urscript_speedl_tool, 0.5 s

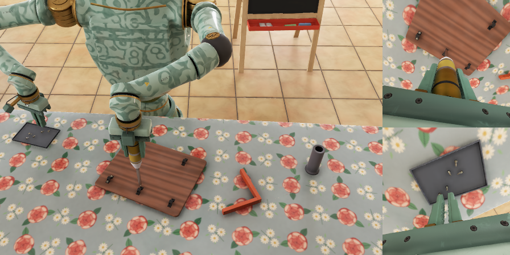R -571 962 990, 1 100 0, -91 1 42, 9. L -175 824 719, -1 100 0, 100 0 -8, 37. Base. Camera 1012, -1 71 71, 100 1 0

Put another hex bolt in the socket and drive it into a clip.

speedl(in_tool([-0.005, 0.007, 0.043, -0.01, 0.01, -0.02]), a=5) # right
rq_move(233) # right
speedl(in_tool([0.000, 0.000, 0.000, 0.00, 0.00, 0.00]), a=5) # left
rq_move(193) # left
set_base([0.000, 0.000, 0.000])
